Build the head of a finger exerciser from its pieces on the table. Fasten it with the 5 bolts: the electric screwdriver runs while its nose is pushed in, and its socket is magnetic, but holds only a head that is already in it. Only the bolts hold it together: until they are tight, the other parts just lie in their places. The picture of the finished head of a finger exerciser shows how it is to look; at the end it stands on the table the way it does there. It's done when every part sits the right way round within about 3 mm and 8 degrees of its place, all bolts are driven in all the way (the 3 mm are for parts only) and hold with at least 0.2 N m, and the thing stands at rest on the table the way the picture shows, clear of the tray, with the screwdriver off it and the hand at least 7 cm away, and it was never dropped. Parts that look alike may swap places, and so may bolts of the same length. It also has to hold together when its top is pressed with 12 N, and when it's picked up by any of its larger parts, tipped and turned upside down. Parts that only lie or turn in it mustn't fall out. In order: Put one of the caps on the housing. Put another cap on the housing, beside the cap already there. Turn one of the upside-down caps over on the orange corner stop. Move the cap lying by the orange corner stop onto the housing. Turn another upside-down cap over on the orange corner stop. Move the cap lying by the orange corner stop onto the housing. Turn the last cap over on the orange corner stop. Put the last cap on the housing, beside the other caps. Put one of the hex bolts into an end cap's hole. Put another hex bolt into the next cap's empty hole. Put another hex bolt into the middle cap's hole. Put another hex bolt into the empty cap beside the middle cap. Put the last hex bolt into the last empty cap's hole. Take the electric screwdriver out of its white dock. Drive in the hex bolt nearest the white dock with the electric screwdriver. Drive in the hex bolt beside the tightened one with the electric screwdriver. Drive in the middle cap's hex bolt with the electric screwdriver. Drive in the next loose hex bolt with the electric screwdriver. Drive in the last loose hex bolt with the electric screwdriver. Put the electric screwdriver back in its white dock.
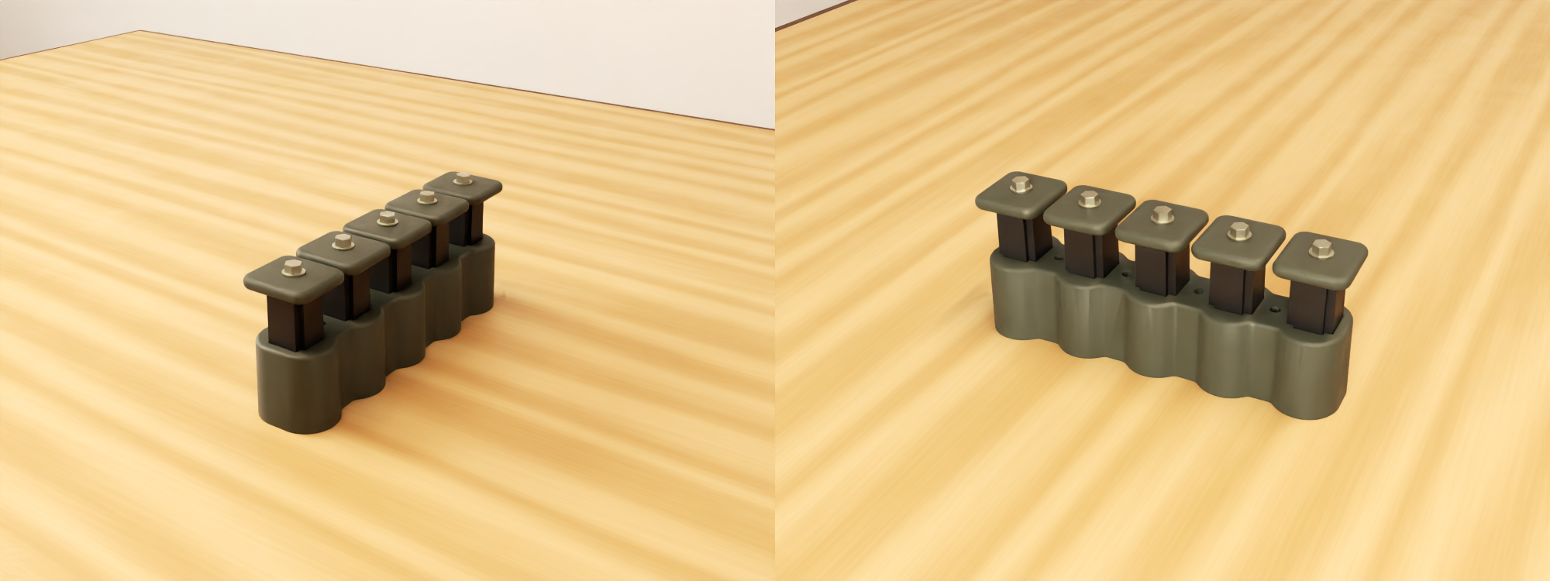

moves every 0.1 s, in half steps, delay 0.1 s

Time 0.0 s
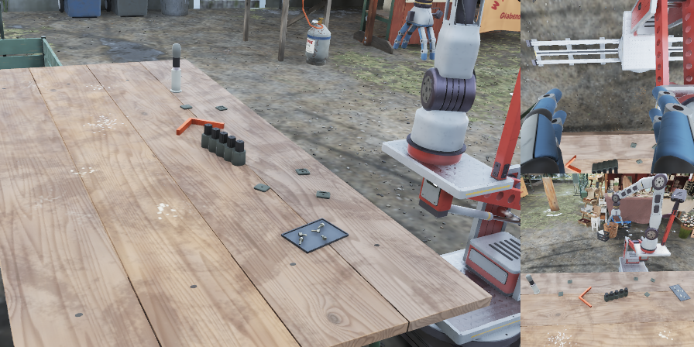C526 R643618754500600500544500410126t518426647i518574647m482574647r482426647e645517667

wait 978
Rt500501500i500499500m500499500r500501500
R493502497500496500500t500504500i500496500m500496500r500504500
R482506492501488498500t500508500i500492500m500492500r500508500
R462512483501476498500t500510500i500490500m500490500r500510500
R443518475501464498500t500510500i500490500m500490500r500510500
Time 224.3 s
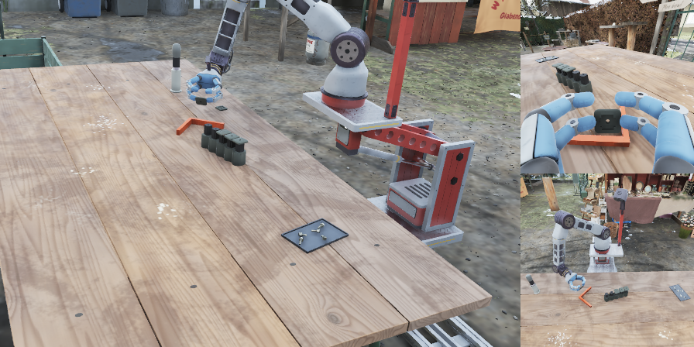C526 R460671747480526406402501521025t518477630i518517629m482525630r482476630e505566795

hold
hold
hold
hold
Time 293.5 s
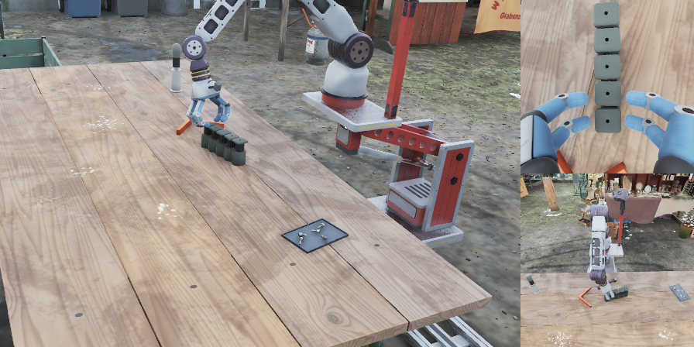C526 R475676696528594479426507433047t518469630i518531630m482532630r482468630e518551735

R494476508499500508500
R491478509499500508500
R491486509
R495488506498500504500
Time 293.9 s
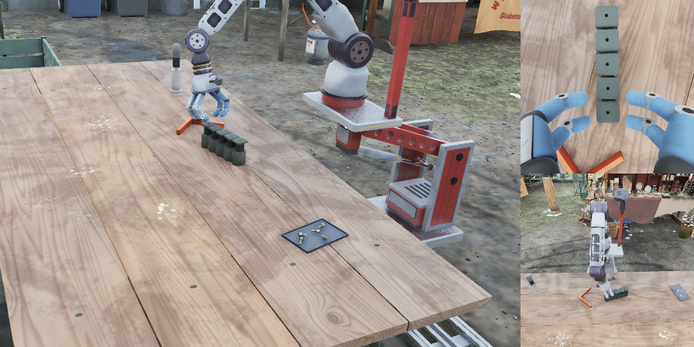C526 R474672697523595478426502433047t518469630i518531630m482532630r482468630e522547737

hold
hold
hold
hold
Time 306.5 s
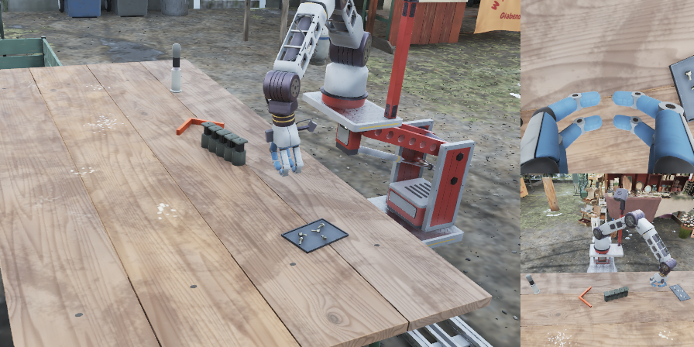C526 R534677616514599506533501406015t518484631i518515630m482516631r482485630e556564685

R555524422496466505500
R551528420496468505500
R553532421497468503500
R554532424497468503500
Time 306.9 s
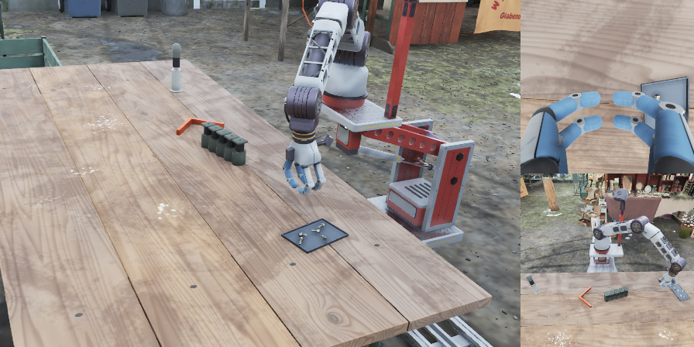C526 R545682599510599507554501416015t518484631i518515630m482516631r482485630e563576675

R549530430497470503500
R541526437497476503500
R529520456497482501500
R518514471497490501500
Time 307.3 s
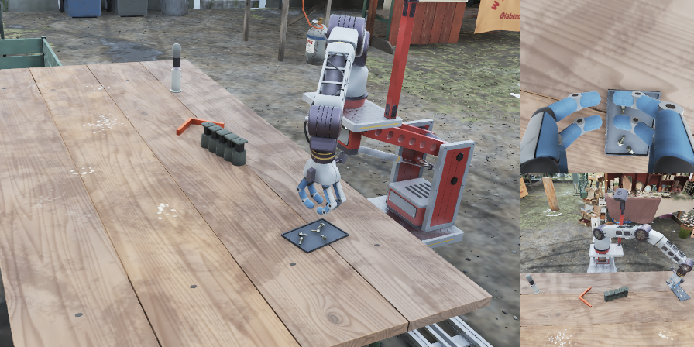C526 R555688585507600507570500429015t518484631i518515630m482516631r482485630e569593667

R508506486
R504504495500498500500
hold
R498500499
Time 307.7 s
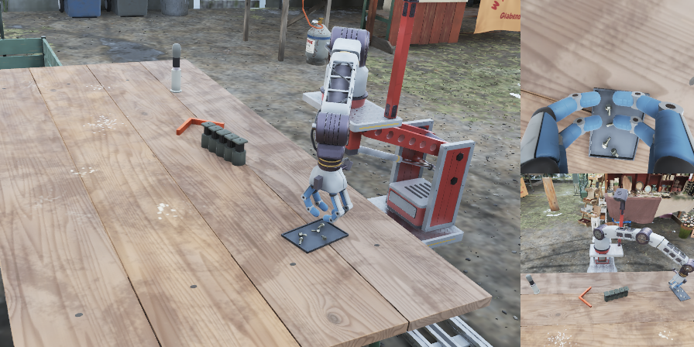C526 R557690581506600507574500433015t518484631i518515630m482516631r482485630e571599665

hold
hold
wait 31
R502504501
R504508502
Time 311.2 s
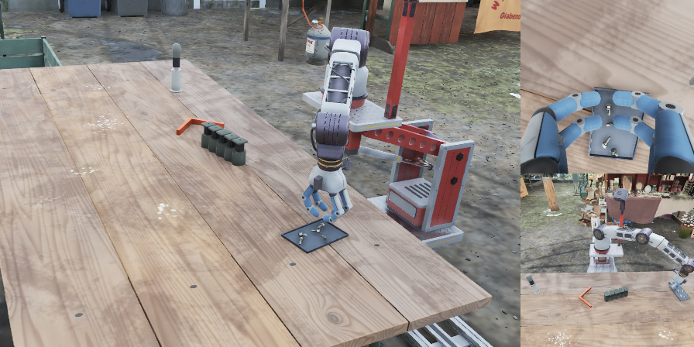C526 R557690581506600507574500433015t518484631i518515630m482516631r482485630e571599665

R505514502
R505518504
R505522504
R504520502
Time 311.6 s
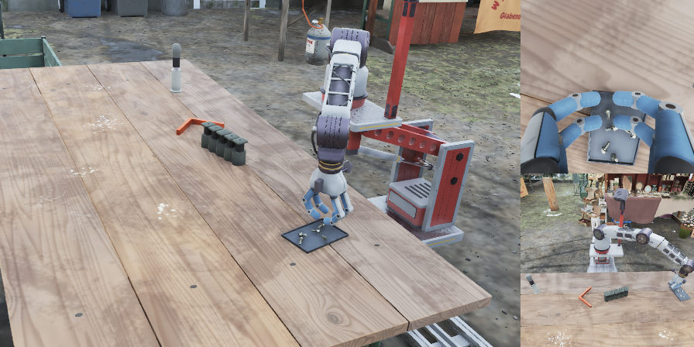C526 R558692582506600507574500433015t518484631i518515630m482516631r482485630e571599665

R502516501
R500512500
hold
R500504500
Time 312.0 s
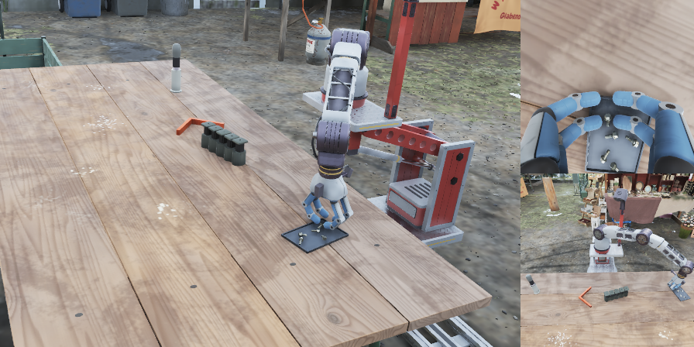C526 R559695582506600507574500433015t518484631i518515630m482516631r482485630e571601665

hold
R500502500
hold
hold
hold
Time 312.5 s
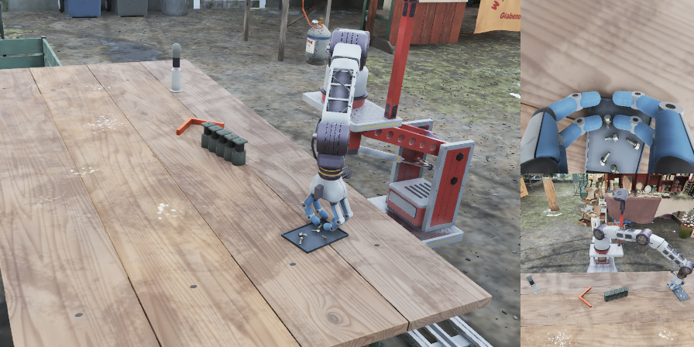C526 R559696582506600507574500433015t518484631i518515630m482516631r482485630e571601665

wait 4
Rt500503500i500498500m500498500r500502500
Rt500506500i500495500m500495500r500505500
hold
Rt500504500i500495500m500495500r500505500
Rt500503500i500495500m500498500r500502500
Rt500503500i500495500m500500499r500499500
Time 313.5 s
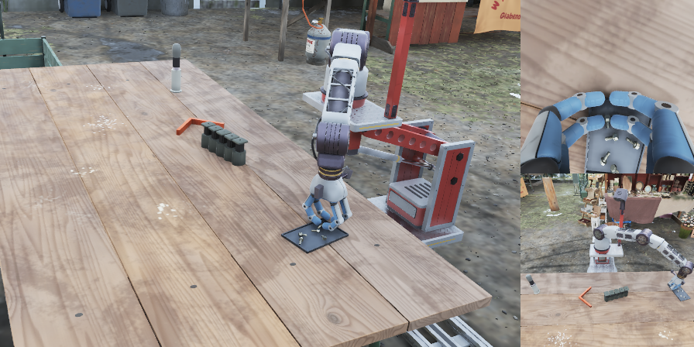C526 R559696582506600507574500433004t518490631i518510630m482512631r482488631e571601665

Rt500504499i500495500m500500499r500500499
Rt500504500
Rt500501498i500498498m500496498r500504498
Rt500502497i500495496m500493497r500507497
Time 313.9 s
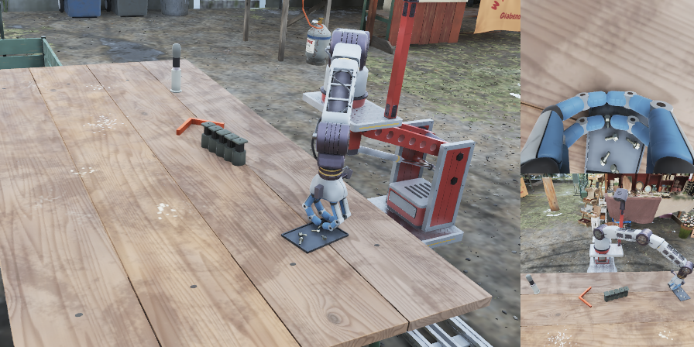C526 R559696582506600507574500433000t518493631i518506631m482512631r482488631e571601665

Rm500493497r500507497
Ri500495497
hold
hold
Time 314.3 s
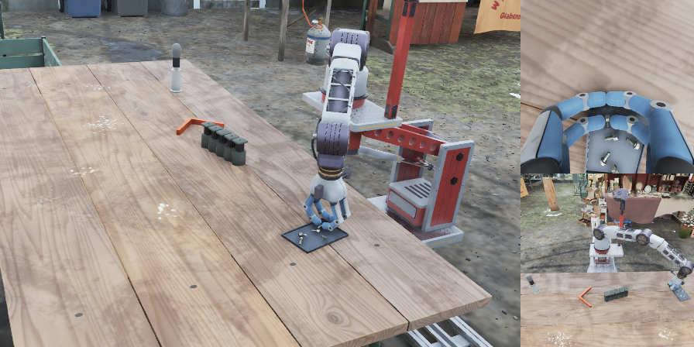C526 R559696582506600507574500433000t518493630i518505630m482511630r482489630e571601665

hold
R500498500
R500496500
R500492500
R500490500
R500484500
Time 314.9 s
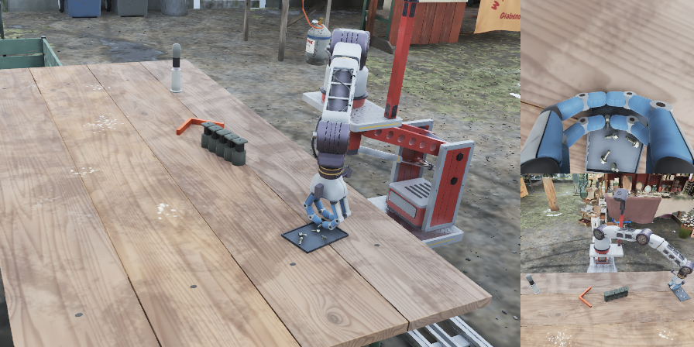C526 R559695582506600507574500433000t518493630i518505630m482511630r482489630e571601665

R500480500
R500476500
R500476500
R500482500
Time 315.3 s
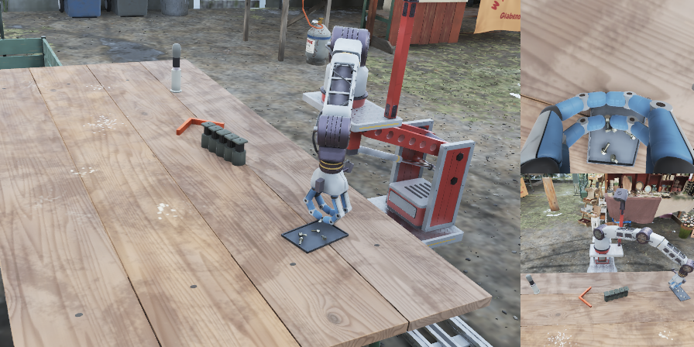C526 R559691582506600507574500433000t518493630i518505630m482511630r482489630e571598665

R500490500
hold
hold
hold
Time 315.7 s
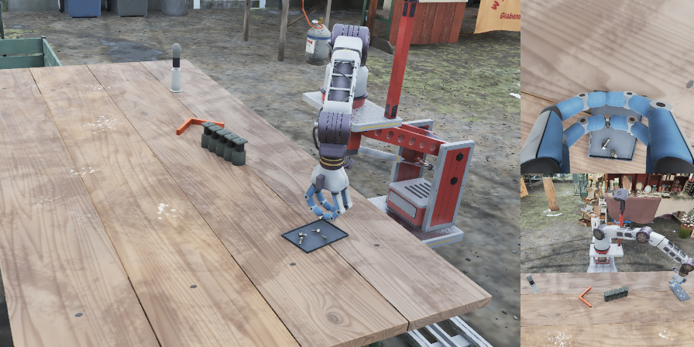C526 R559689582506600507574500433000t518493630i518505630m482511630r482489630e571597666

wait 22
R499500502
R498496505501502498500
R492492512503504497500
R486486520507510494500
R482482529509514491500
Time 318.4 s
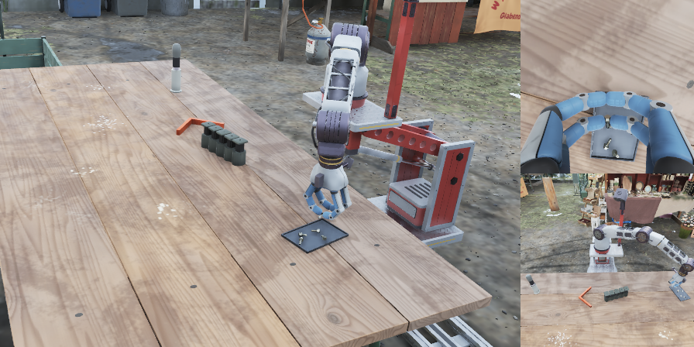C526 R558688584507599508573500431000t518493630i518505630m482511630r482489630e570595666

R476478538511518485500
R474478543514518484500
R471480544514520484500
R473480545514520484500
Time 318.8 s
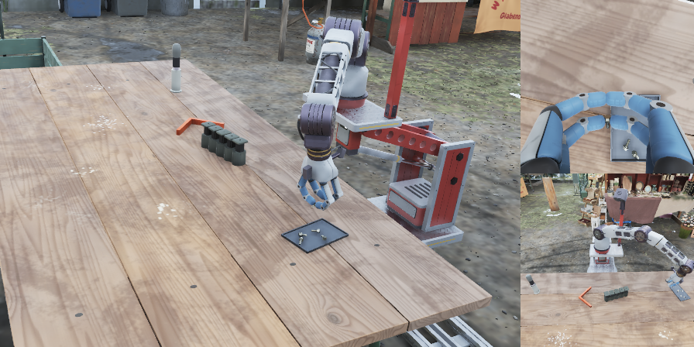C526 R554684591517598514565500424000t518493630i518505630m482511630r482489630e565592668

R469482545513522482500
R469480545513520482500
R471478546511520481500
R471480544510520483500
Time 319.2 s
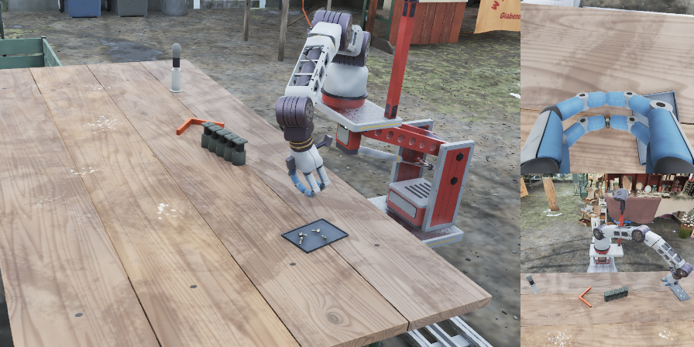C526 R548680600530593519553500415000t518493630i518505630m482511630r482489630e558589672

R470482543510522483500
R470484543509522480500
R469486545509522480500
R469490550507520479500
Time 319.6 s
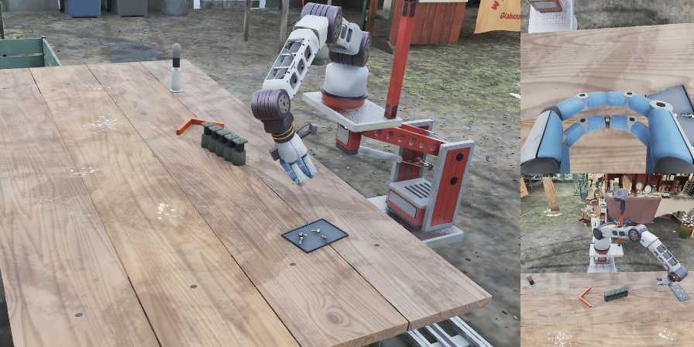C526 R542676609545587519539500408000t518493630i518505630m482511630r482489630e550585676

R467488549507520479500
R465484548505522478500
R465486548505522478500
R464486552505522478500
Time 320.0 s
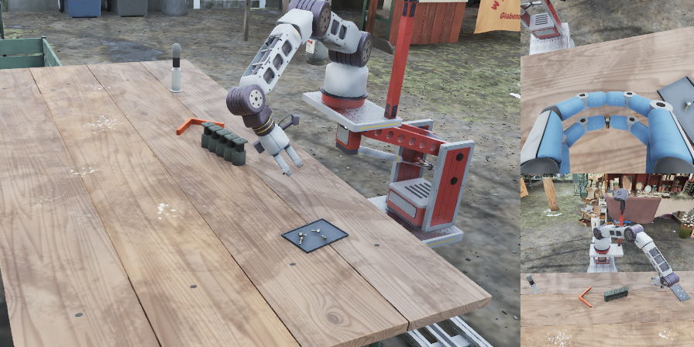C526 R535673619562577514523500403000t518493630i518505630m482511630r482489630e539581684

R461488553504522477500
R462488555504522477500
R464488556502522477500
R464488556502524477500
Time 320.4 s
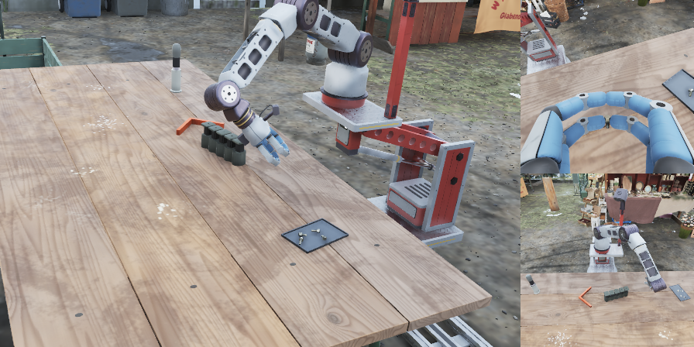C526 R529670629573568507509500400000t518493630i518505630m482511630r482489630e532579689

R458486558500524476500
R457488562498524475500
R456490564498524475500
R456492564496526474500
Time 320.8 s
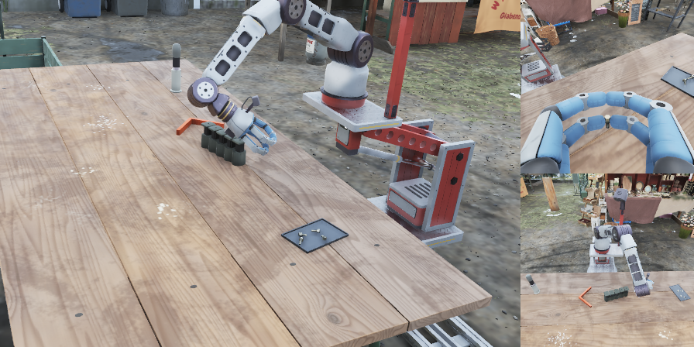C526 R521667640583555493492500400000t518493630i518505630m482511630r482489630e523578699

R453494565494526473500
R453494571493528473500
R452498573493528473500
R452500573491528472500
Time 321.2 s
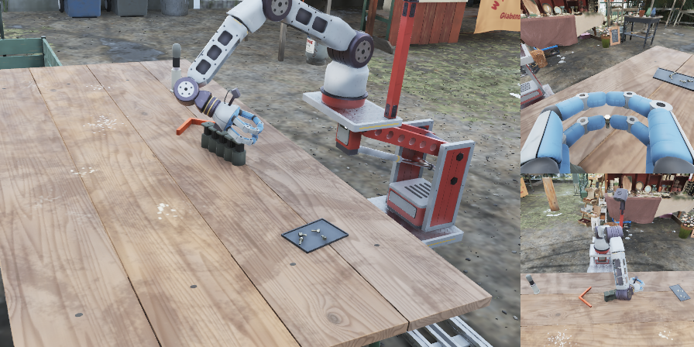C526 R512665653589538475474499404000t518493630i518505630m482511630r482489630e512578710

R457504566490526474500
R465504559492522479500
R475504541493516486500
R481504527495510491500
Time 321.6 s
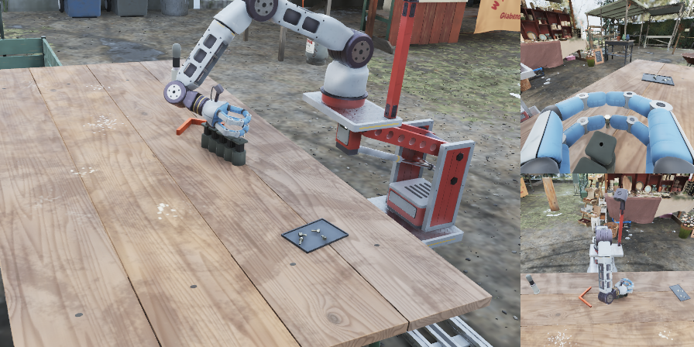C526 R503665666588520457456500410000t518493630i518505630m482511630r482489630e503582722

R492502512
hold
hold
hold
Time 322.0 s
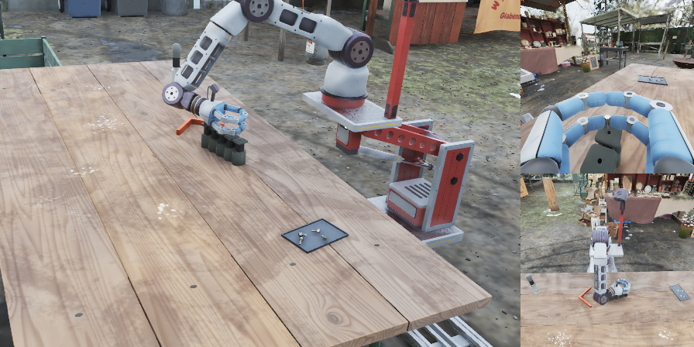C526 R500665669587516453452500412000t518493630i518505630m482511630r482489630e501583725

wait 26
R500502500
R500504500501500498500
R499508497
R499512497
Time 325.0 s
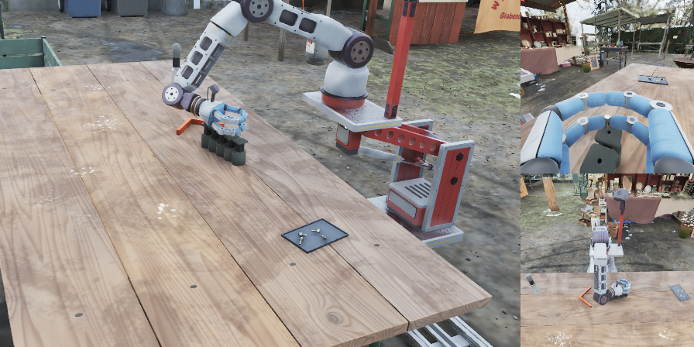C526 R500666669587515453452500412000t518493630i518505630m482511630r482489630e501584725

R501514498
R500512500
R500508500
hold
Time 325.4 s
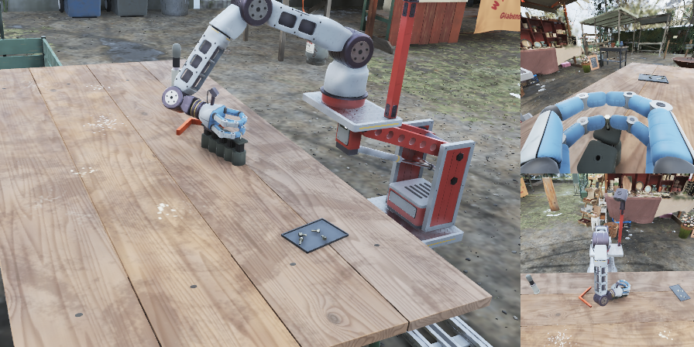C526 R500668669587515453452501412000t518493630i518505630m482511630r482489630e500586724

hold
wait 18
R500502500498500499500
R500502500496500498500
R500502500495498498500
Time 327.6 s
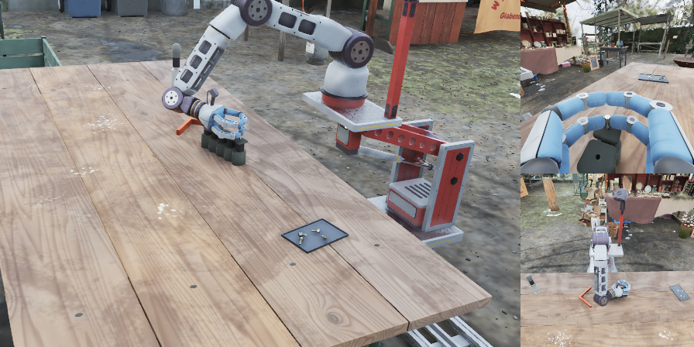C526 R500668669587515453452500412000t518493630i518505630m482511630r482489630e500586724

R500502500
R500504500
R500502500499500497500
R500504500
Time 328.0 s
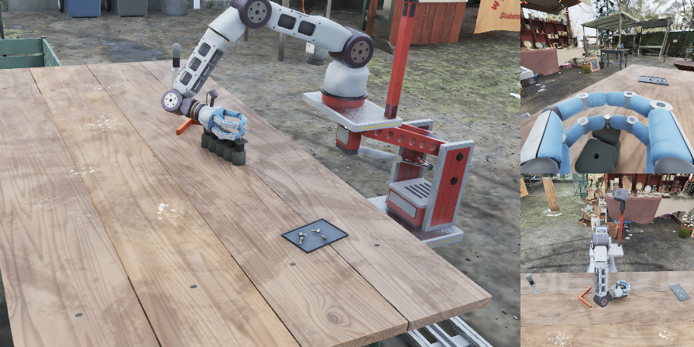C526 R500669669587513453453499412000t518493630i518505630m482511630r482489630e499588724

R500504500498500495500
hold
R500502500
R500500500
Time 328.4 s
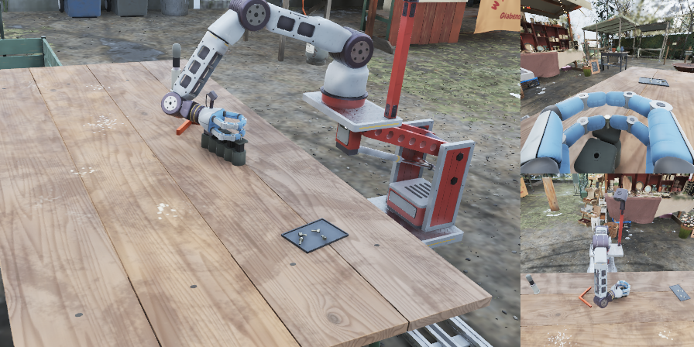C526 R500670669588510453453499412000t518493630i518505630m482511630r482489630e499590724

R500502500
hold
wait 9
R500502500
R500504500499500497500
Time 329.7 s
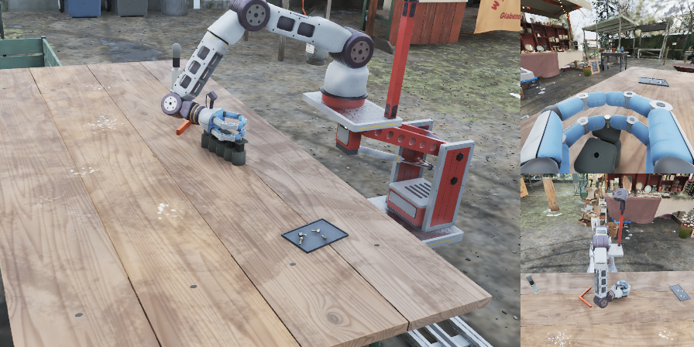C526 R500670669588510453453499412000t518493630i518505630m482511630r482489630e499590724

R500506500
R500506500497500497500
R500504500
R500504500
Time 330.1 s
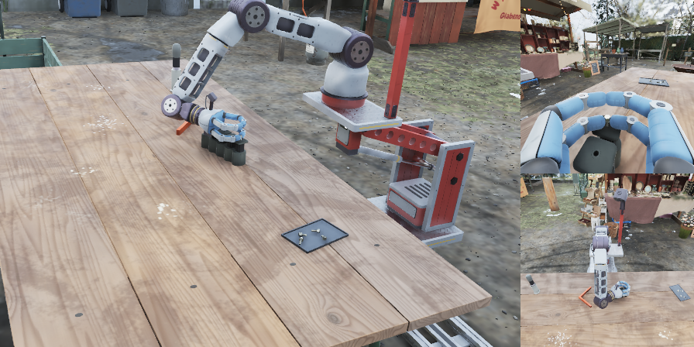C526 R500671669588508453453499412000t518493630i518505630m482511630r482489630e498592724

hold
hold
Rt500500499i500499499m500496498r500504498
Rt500494500i500507500m500502499r500498499
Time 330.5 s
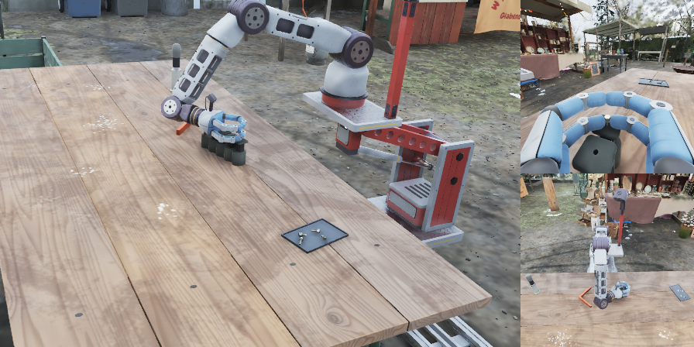C526 R500671669588508453453499412000t518493630i518505630m482511630r482489630e498592724

Rt500490501i500512501m500506500r500494500
Rt500491501i500512501m500507500r500493500
Rr500494501
hold
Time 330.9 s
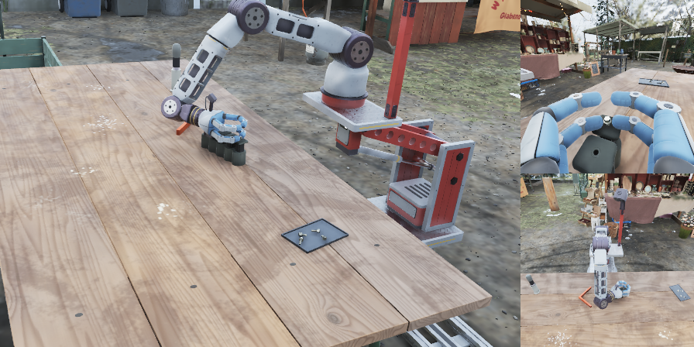C526 R500671669588508453453499412014t518484630i518515630m482515630r482485630e498592724

Rr500499500
hold
R497500501
R494498504
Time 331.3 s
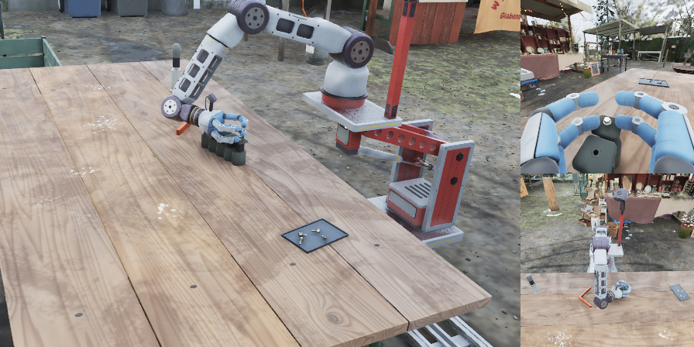C526 R500671669588508453453499412020t518482630i518518630m482518630r482482631e498592724

R488494508501500503500
R482488510503500503500
R478478510
R477474512
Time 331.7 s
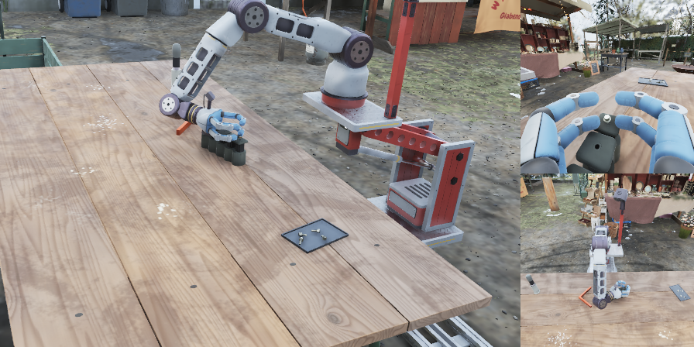C526 R498670670588509453453499412020t518482630i518518630m482518630r482482630e498591725

R482474511
R487478509
R494486504
R497494501
